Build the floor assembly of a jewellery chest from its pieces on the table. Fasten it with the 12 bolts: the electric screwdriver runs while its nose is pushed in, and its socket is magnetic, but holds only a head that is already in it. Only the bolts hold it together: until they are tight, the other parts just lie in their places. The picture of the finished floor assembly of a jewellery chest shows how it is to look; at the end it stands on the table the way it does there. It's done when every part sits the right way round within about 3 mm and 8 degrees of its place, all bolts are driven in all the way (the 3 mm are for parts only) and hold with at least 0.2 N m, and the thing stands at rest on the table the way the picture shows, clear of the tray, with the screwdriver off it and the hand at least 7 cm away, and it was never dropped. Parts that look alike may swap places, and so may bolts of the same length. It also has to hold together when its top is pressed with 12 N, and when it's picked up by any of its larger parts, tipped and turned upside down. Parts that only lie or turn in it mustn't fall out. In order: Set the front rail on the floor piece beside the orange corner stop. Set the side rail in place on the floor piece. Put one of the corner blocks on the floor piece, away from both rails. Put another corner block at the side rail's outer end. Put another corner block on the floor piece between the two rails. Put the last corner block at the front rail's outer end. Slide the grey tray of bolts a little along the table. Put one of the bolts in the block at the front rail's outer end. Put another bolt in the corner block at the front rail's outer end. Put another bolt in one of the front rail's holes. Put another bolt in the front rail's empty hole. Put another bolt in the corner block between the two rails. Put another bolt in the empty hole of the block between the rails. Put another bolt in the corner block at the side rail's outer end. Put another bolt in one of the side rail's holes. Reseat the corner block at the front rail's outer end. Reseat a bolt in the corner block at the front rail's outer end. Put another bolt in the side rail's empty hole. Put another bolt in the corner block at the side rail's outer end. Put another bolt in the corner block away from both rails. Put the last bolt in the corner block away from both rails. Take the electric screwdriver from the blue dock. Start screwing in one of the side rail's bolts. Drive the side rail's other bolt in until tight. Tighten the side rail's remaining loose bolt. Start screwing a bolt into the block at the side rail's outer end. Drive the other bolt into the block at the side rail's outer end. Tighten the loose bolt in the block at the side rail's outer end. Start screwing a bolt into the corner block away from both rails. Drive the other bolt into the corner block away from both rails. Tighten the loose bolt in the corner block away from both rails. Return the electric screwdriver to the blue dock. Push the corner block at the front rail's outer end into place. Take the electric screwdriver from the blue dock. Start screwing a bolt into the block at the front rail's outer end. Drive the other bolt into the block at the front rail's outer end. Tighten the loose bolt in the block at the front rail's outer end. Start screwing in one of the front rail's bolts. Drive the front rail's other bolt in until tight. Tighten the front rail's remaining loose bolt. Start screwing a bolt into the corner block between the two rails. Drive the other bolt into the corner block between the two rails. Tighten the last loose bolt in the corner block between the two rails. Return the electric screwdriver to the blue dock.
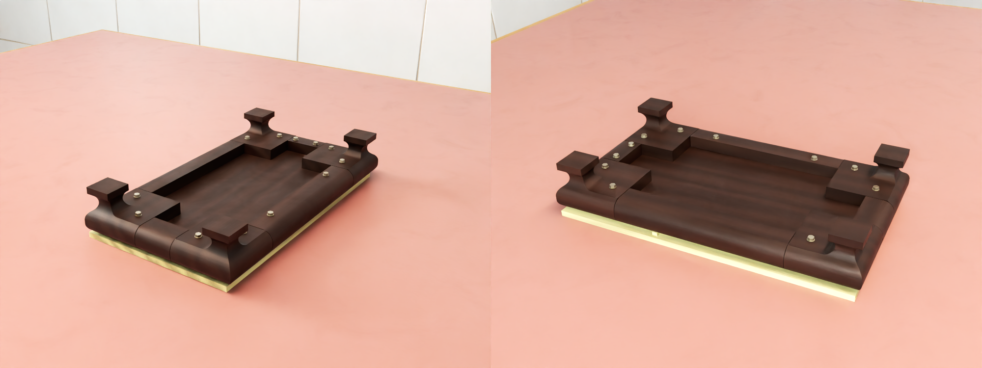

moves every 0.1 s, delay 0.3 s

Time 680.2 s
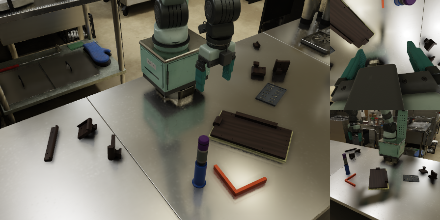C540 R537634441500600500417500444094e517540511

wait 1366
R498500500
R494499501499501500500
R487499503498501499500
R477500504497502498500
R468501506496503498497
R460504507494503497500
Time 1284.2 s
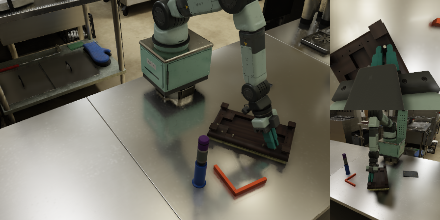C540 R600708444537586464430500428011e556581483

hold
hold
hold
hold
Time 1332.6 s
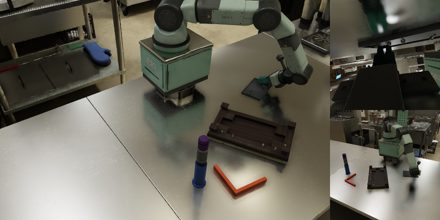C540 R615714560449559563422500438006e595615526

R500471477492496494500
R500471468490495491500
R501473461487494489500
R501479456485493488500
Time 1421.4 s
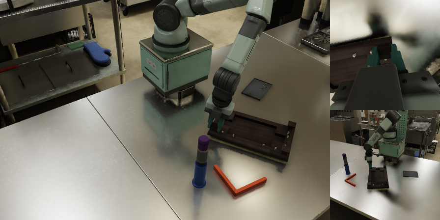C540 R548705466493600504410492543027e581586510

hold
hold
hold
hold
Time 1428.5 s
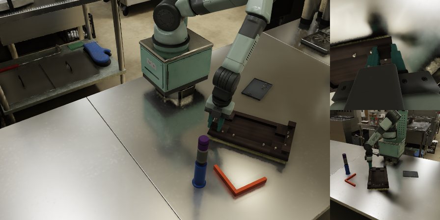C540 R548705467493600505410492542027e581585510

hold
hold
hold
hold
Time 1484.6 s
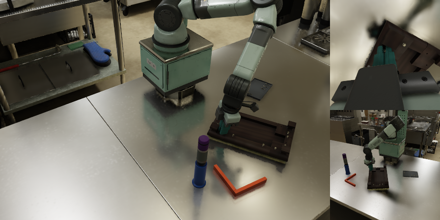C540 R556709464493599510479488597006e588598514

hold
R500500500500500500514
R500500500500500500504
R500500500500499500500
R500500500501493499500
R499499500502486498500
R499499500501483498500e498498498
R498499499501484499500
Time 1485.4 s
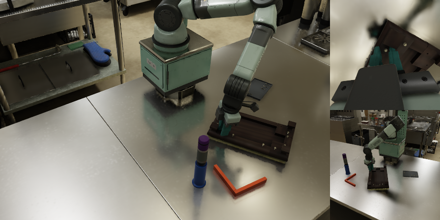C540 R556709464493599511472488595020e588598514

R499500500501490499500
R500500500
hold
R501500500500500500490
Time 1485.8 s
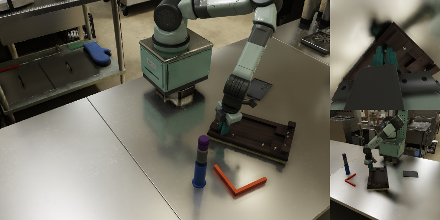C540 R556708464493599511455487588010e587596513

hold
R500500499
hold
hold
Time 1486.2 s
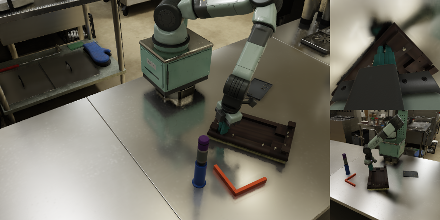C540 R556708464493599511454487588005e587596513

hold
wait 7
R500500499500498500500
R501500499500494499500
R501500499500492499500
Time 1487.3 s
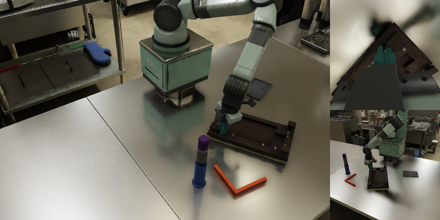C540 R556708464493599511454487588005e587596513

R500500499500492499500
R500500499500492499500
R500500499500492499500
R500500499500491499500
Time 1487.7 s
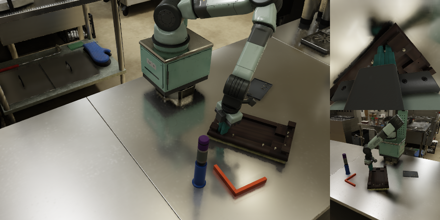C540 R556708464493599511447487584005e586596512

R500500499500491499500
R500500499500492499500e501501501
R500500499500492499500
R500500499500492499500
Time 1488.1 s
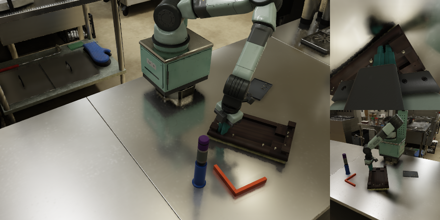C540 R556708464493599511437487577005e586595512

R500500500500492499500
R500500500500492499500
R501500500501492499500
R500500499501492499500
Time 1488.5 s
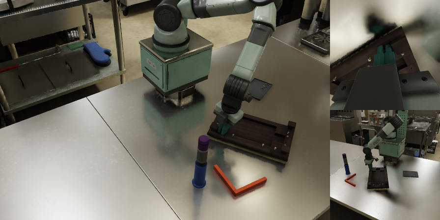C540 R556708464493599511427488567005e586594512

R500500499501492499500
R500500499500492499500
R501500500500492499500
R500500500500492499500
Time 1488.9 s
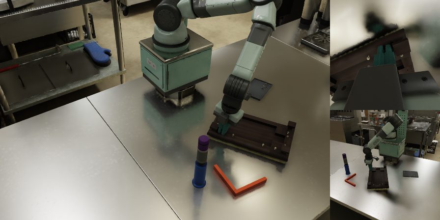C540 R556708464493599511419488558005e585594511

R500499500500492499500
R500499500500494500500
hold
R500499500500500500500
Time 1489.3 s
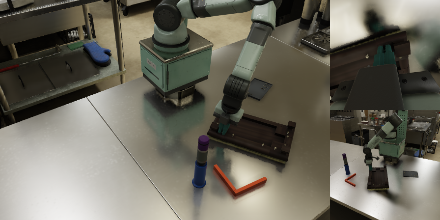C540 R556708464493599510412489547005e584592510

hold
hold
hold
hold
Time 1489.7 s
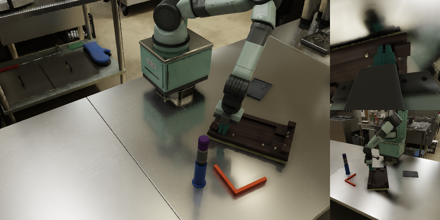C540 R556708464493599510412489545005e584592510

hold
hold
hold
hold
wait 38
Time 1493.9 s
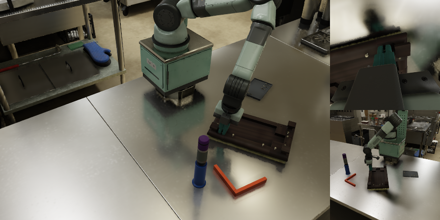C540 R556708464493599510412489545005e584592510

hold
R500499500500500500514
R500499500500500500505
R500500500
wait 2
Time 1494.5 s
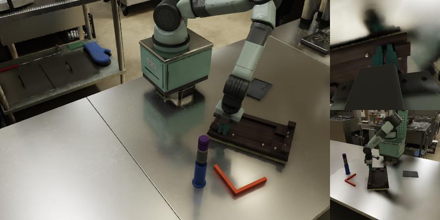C540 R556708464493599510412489545013e584592510

hold
R500500500500498500500
R500500500501492499500e500501500
R500499500501487498500
R500499499501485498500
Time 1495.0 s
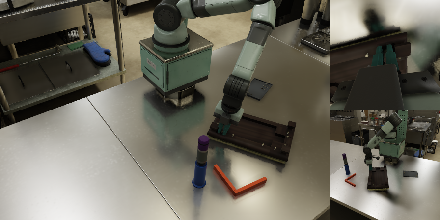C540 R556708464493599510410489543010e584592510

R500500500501484499500
R500500500501484499500
R500500500501485498500
R500500500501486498500
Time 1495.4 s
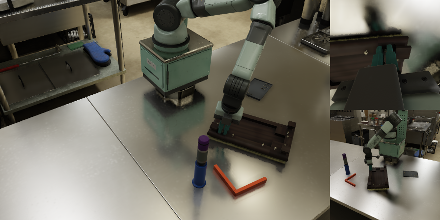C540 R556708464493599510403491521010e583591510

R500500500501489499500e500500500
R500500500
hold
R500500500500500500490
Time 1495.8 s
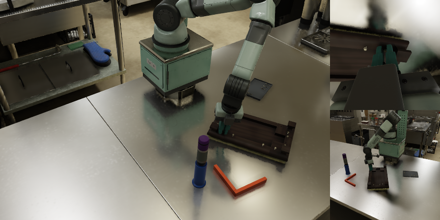C540 R556708464493599510400492502010e582590509

hold
hold
hold
hold
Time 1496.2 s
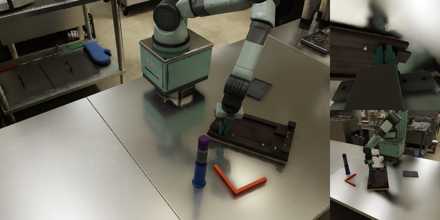C540 R556708464493599510400492502005e583590509

hold
hold
hold
hold
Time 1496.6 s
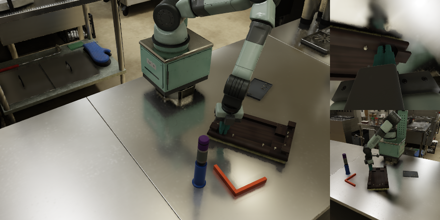C540 R556708464493599510400492502004e583590509

hold
hold
hold
hold
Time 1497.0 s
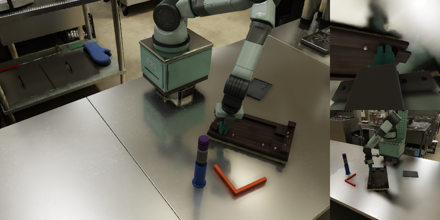C540 R556708464493599510400492502004e583590509

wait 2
R500500500500499500500
R500500500500496500500
R500500500501494499500
R500500500501494499500
R500500500500494499500
R500500500500494500500
R500500500501494500500
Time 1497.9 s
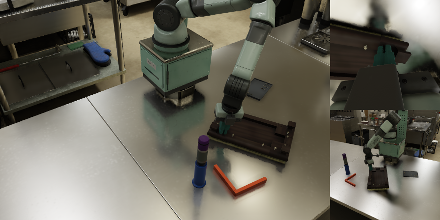C540 R556708464493599511400493497004e582590508

R500500500501494499500
R500500500500494499500
R500500500500494499500
R500500500501494500500
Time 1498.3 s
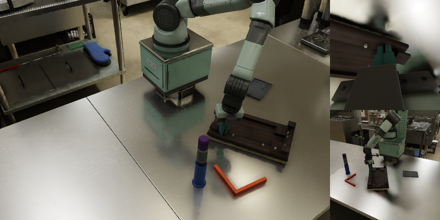C540 R556708464493599511401494487005e581589508

R500500500501495500500
R500500501500494499500
R500500501500494499500
R500500500501495500500
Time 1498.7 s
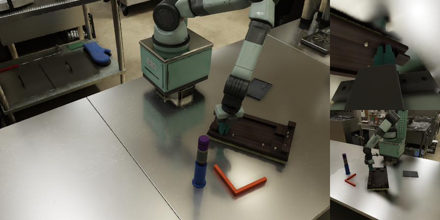C540 R556708464493599511402495479005e581588507

R500500500501494500500
R500500500500495499500
hold
hold
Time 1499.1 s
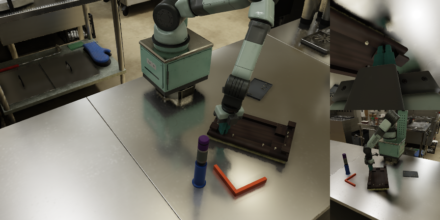C540 R556708464493599511404496471005e580588507

hold
hold
hold
hold
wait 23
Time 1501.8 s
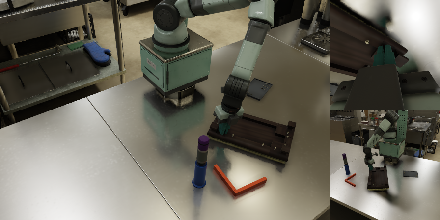C540 R556708464493599510405497468005e580587506

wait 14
R500500500500500500514
R500500500500500500505
hold
hold
hold
hold
hold
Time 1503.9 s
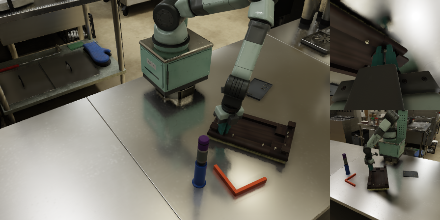C540 R556708464493599510405497468009e580587506

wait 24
R500498500
R500495500e502500504
R502492500501498501500
R505487500501495501500
R510484502502491501500
R514485506503485501500
R518489509504480502500
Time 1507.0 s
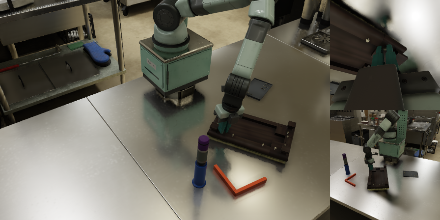C540 R557705464492599511406496466009e580586509

R521493511505476503500
R522496514506474504500e511504521
R522498514505473504500
R522499515504473505500
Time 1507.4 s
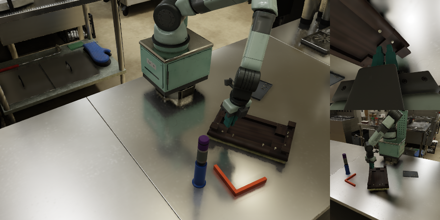C540 R563700467487598513418496443009e582583516

R522499516504473505500
R520499515503474505505
R520499516503473506500e510506528
R520500517502473506500
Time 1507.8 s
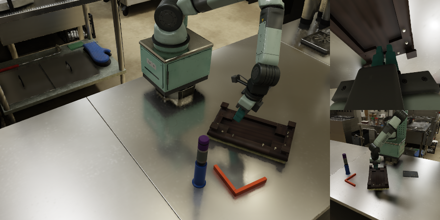C540 R574698475473596511452497412009e587585526

R520501518502473506500
R519501518501473506500
R518500519500473506500e506507535
R518500519499474506500
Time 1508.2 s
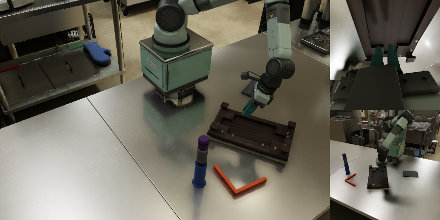C540 R583698482462592501492497400014e590587538

R518501519499474507500
R516502520498474506500
R516502522498473506500
R516501521497473506500
